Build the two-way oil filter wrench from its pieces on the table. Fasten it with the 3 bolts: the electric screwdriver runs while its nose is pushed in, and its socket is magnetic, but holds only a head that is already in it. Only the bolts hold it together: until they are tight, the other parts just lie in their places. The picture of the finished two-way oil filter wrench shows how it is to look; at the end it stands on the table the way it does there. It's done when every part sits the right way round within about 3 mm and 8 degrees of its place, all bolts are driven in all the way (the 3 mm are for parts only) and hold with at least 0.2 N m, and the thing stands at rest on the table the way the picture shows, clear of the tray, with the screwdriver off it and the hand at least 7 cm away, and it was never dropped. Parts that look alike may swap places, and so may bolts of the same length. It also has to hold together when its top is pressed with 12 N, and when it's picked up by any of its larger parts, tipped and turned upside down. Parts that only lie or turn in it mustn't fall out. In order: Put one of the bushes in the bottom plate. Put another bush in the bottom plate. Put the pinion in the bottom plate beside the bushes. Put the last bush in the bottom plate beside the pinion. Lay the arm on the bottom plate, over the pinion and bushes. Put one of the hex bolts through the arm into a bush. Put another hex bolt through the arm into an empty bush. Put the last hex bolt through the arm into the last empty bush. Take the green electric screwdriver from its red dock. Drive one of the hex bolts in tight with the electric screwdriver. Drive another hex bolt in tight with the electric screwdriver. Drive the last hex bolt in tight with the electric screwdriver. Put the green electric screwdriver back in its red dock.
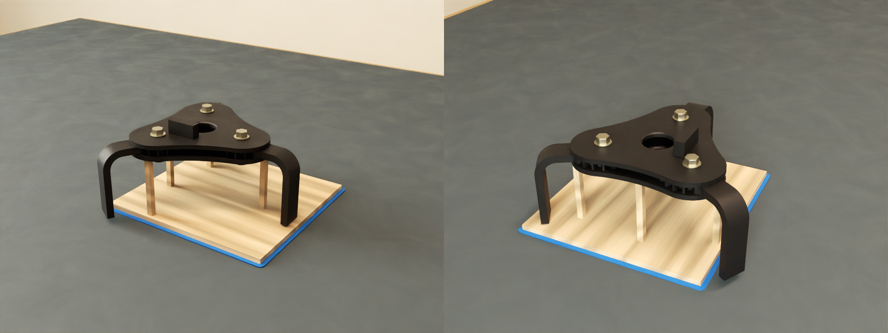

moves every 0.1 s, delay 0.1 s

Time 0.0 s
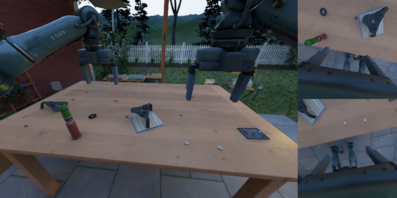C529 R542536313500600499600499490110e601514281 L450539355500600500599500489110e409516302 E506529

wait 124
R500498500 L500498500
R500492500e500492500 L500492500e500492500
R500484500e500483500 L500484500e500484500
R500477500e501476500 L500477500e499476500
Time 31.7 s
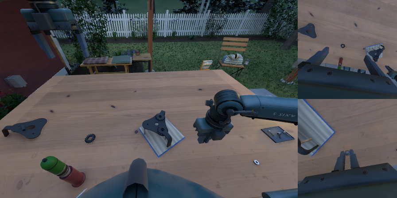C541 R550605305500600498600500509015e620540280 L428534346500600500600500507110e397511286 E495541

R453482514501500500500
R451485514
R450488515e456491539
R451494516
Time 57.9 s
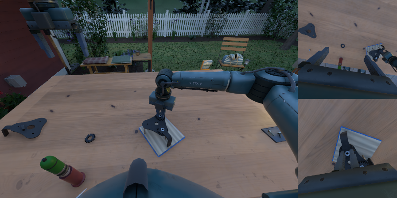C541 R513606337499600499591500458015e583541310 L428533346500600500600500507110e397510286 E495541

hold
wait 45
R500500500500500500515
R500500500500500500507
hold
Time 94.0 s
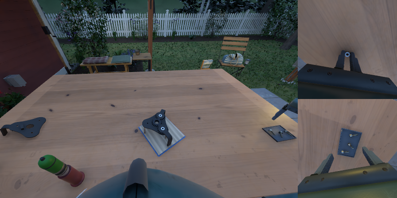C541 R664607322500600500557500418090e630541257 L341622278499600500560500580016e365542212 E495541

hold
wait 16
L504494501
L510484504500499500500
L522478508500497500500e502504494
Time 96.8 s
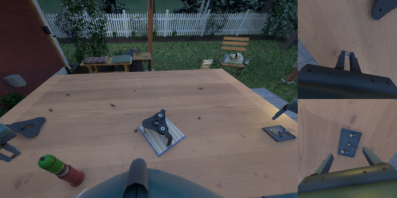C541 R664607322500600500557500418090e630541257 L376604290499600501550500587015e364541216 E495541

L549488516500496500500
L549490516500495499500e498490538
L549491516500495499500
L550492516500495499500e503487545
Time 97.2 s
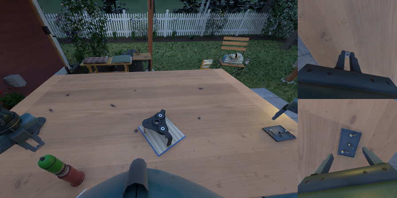C541 R664608322500600500557500418090e630541257 L397600296499600501544500590015e363540229 E495541

Re500503499 L549492516500495500500
L549491516500495500500e511486549
Re500504499 L549492516500495499500
L549491517501495499500e519482549
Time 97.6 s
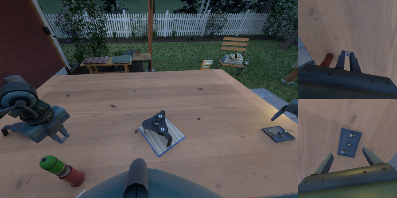C541 R664609322500600499557500418090e630541257 L419597303499600500537500593015e366536249 E495541

L550495516500495499500
L549494516500495500500
L550496515500495500500
L551496516501496499500e535491543
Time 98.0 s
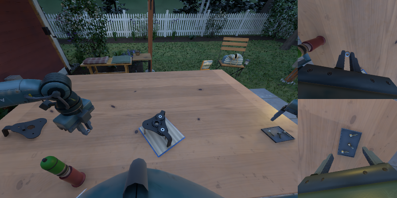C541 R664609322500600500557500418090e630541257 L443595311499600500529500596015e380530276 E495541

L551498516500496499500
L550499516500495500500
L551500516500495500500
L550502516501495499500
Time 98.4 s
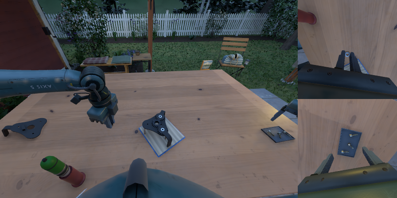C541 R664609322500600500557500418090e630541257 L465594317499600500522500598015e397528292 E495541

L550505516501495499500e545500525
L549507516501496500500
L548507516500496500500
L538509512500496499500
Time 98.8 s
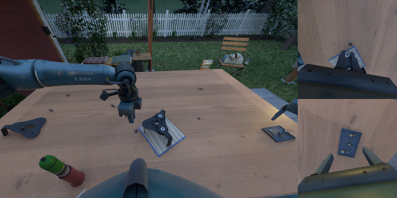C541 R664608322500600500557500418090e630541257 L484594323499600500516500599015e413527300 E495541

L524515507
L511513504501499500500
hold
hold
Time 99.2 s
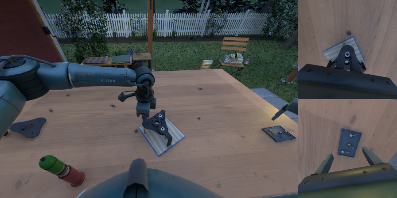C541 R664608322500600500557500418090e630541257 L496599327499600500512500599015e425531304 E495541

L499500500
hold
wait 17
L500501500
L501506500500500499500
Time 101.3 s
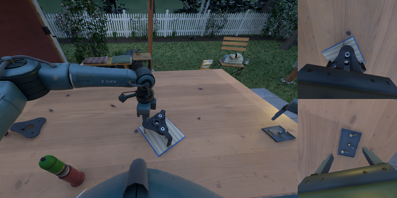C541 R664608322500600500557500418090e630541257 L495600327499600500512500599015e425531304 E495541

L501512500
L500513500
L500511499
L500508500
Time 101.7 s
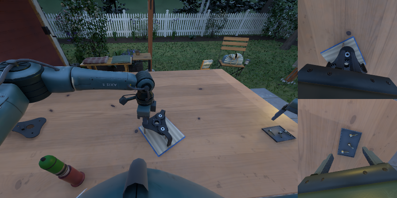C541 R664608322500600500557500418090e630541257 L496603327500600500512500599015e425533305 E495541

L500505500
L500503500
L500503500
hold
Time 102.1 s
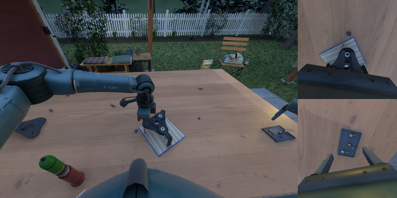C541 R664608322500600500557500418090e630541257 L496606327500600500512500599015e425535305 E495541

hold
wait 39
L500501500500500500514
L500501500500500500507
hold
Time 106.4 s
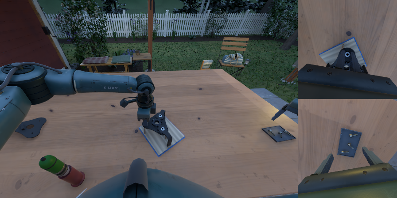C541 R664608322500600500557500418090e630541257 L496606327500600500512500599024e425535305 E495541

hold
L500495500
L499484500
L489477501499501501500
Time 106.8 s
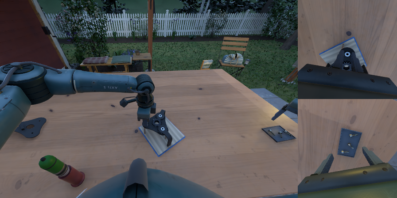C541 R664608322500600500557500418090e630541257 L496605327500600500512500599022e425534305 E495541

L471477501499504502500
L456481501499506503500
L450484501499506504500
L448486500498506504503e465488484
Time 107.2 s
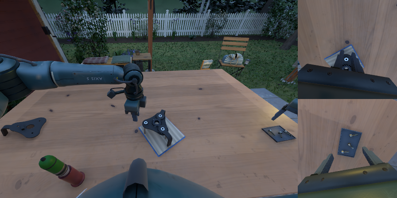C541 R664608322499600500557500418090e630541257 L482596327497600499518501598022e416529302 E495541

L448488500497507505500
L447490500498507505500
L446493499498507504500
L446494499498506504500
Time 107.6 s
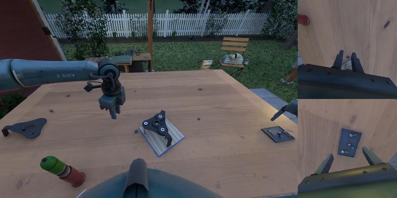C541 R664609322499600500557500418090e630541257 L459592327491600498528505596025e401527294 E495541

L447495500497506505500
L448496501497506505503
L447497501497506504500
L446498500498506504500
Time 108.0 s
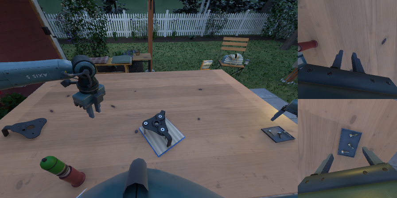C541 R664609322499600500557500418090e630541257 L436590327484599495536511593028e388527284 E495541

L446499500498506504500e481500476
L447500501497507504500
L447500501497507504500
L447501501497506505503
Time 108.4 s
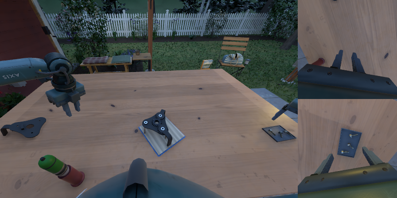C541 R664607322499600500557500418090e630541257 L413588328479597493544516588028e379526274 E495541

L447503501497506505500
L447503502498506504500e490502484
L446504502498506504500
L447505501497507504500
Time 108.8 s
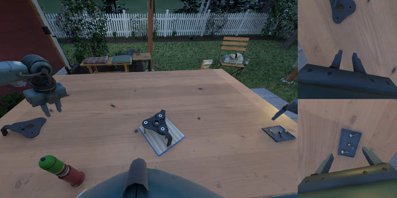C541 R664608322499600500557500418090e630541257 L390590328472596492551522583031e374528266 E495541

L448507500497507504500
L448509500497506504500
L448512500497506504500
L449513500497506504500
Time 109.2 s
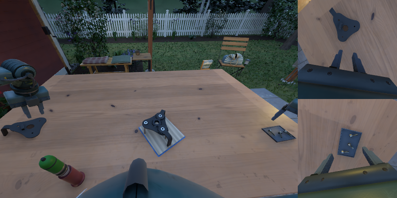C541 R664608322499600500557500418090e630541257 L364594328465593490558530576031e371531261 E495541

L452513500497506504500e499503500
L459512500497505504500
L470509501498504503500
L482506501
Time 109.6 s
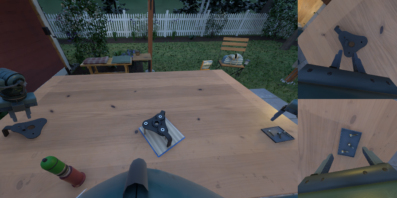C541 R664609322499600500557500418090e630541257 L348600328461591488561536570031e371534261 E495541

L493502501500501501500
hold
hold
hold
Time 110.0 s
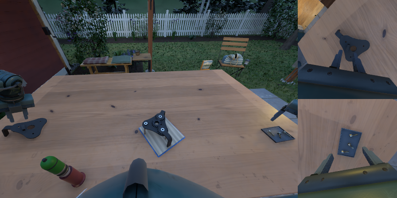C541 R664609322499600500557500418090e630541257 L345601328459591488562537569031e371534262 E495541

hold
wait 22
L499502500
L496509499
L494517499500501499503
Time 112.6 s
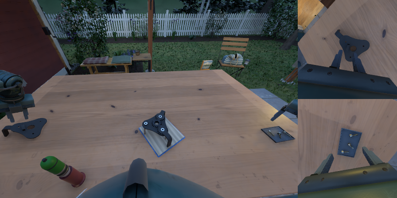C541 R664609322499600500557500418090e630541257 L345601329459591489562537570031e371535262 E495541

L491523499
L490525499500500500492
L491522498500500500500
L493517497500500500492
